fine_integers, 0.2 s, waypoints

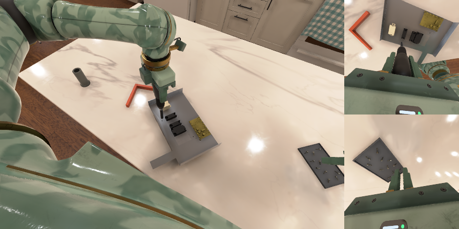R 498 -352 78, 15 34 -93, -39 88 26, 9. L 393 219 207, -2 0 -100, -52 -86 1, 35. Base. Head 28 58. Camera 127 33 599, 47 25 -85, 47 -88 0
49843,-35195,7755,-5448,28330,4625,946,39282,21914,20684,30235,-8431,-240,3455,0,0,0,4901,10109

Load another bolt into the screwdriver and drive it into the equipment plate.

50898,-38698,6298,-10766,27625,2546,973,39263,21951,20081,30237,-8439,-239,2456,-1,-20,9,4886,10109
